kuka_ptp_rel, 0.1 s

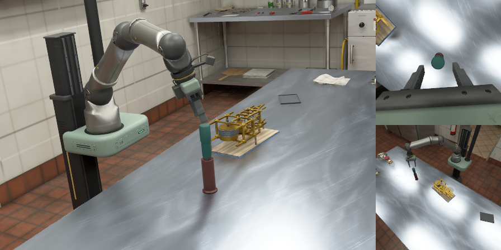R joints 19 45 -18 52 29 81 100, 667 -254 1012, 20 19 -96, 70 -71 1, 60. Torso joints 431. Base. Camera 1365 -1414 1443, -51 80 -32, 85 51 -9

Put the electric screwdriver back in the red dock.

END
